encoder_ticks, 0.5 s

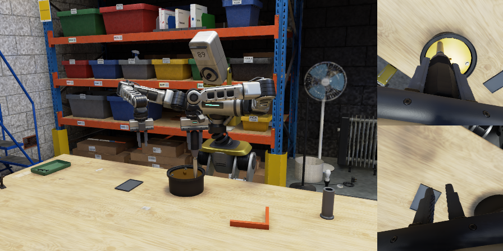R joints 124 63 -120 121 -77 83 -165, 369 -262 163, -1 1 -100, -61 79 1, 19. L joints 113 20 -104 87 -68 86 94, 461 57 212, 1 0 -100, 51 -86 0, 34. Torso joints 332. Base. Camera 1634 596 602, -88 -42 -23, -43 90 -3
3453,2766,687,3420,1171,2997,169,19,3336,2275,863,3038,1271,3023,3118,34,332,0,0,2048

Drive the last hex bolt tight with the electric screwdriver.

3453,2765,687,3418,1172,2997,169,19,3331,2276,859,3046,1265,3015,3123,24,332,0,0,2048
